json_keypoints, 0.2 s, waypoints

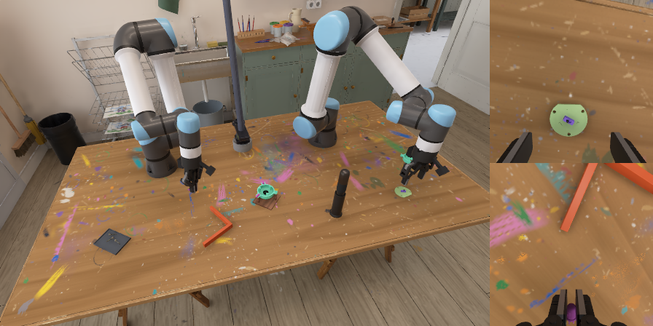R 352 -267 108, 11 -12 -99, 80 -58 15, 8. L 533 567 102, 1 -1 -100, 18 -98 1, 76. Camera 1172 -193 853, -77 13 -63, 21 98 -6
{"right": {"points": [339.7, -252.9, 226.6, 341.0, -258.8, 105.9, 363.8, -275.2, 110.3]}, "left": {"points": [531.7, 568.4, 222.3, 541.1, 519.6, 102.9, 524.1, 614.4, 101.7]}}

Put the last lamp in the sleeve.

{"right": {"points": [360.6, -156.8, 224.2, 360.8, -161.7, 103.6, 381.2, -176.9, 107.0]}, "left": {"points": [532.6, 567.1, 222.2, 541.2, 519.0, 102.4, 524.8, 614.0, 101.9]}}
